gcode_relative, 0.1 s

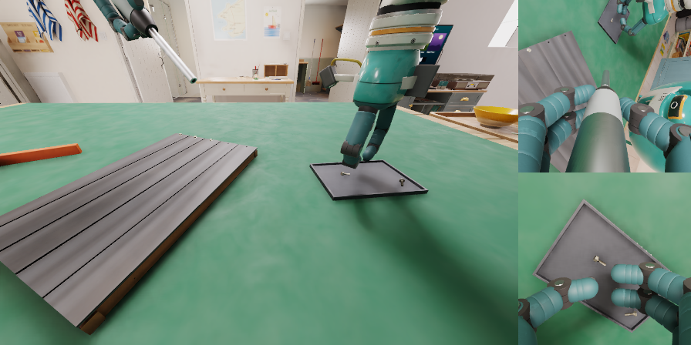R 427 -159 33, 3 -3 -100, 73 -68 4, 10, tips 0 -14 129, 12 13 131, -12 13 131. L 500 163 222, -36 -63 -68, -61 -40 69, 18, tips 0 20 145, 12 -16 146, -12 -15 145. Base. Camera 185 -1 168, 84 -1 -54, -1 -100 0

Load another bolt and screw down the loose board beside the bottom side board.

T1 G91 G1 X-0.3 Y0.5 Z-5.2 A0.0 B0.0 C0.0 S10.8
T2 G91 G1 X0.0 Y0.0 Z0.0 A0.0 B0.0 C0.0 S3.2
